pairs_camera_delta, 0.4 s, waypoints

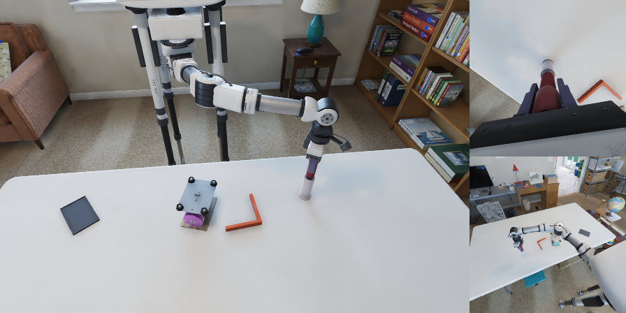R 275 31 955, 2 73 68, -44 62 -65, 37. Base. Camera 851, -1 -73 -69

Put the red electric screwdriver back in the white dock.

position x=+1 y=+0 z=+1 rotation rx=+0.4 ry=+0.2 rz=+0.1 grip=+19 | base forward=+0 left=+0 turn_left=+0.0
